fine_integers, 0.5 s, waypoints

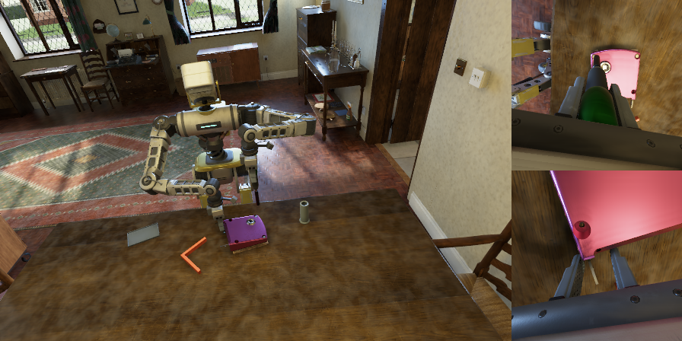R 406 -5 48, 12 2 -99, 99 12 12, 37. L 380 175 275, 0 1 -100, 100 -8 0, 34. Base. Camera 1372 162 987, -82 2 -57, 10 99 -11
40643,-476,4752,20297,22958,1423,3686,38002,17549,27478,-23088,-21271,-93,3427,0,0,0

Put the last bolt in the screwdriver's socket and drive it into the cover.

40853,-493,2388,20282,22965,1436,3686,37989,17544,27577,-23089,-21271,-98,2416,8,-4,-1
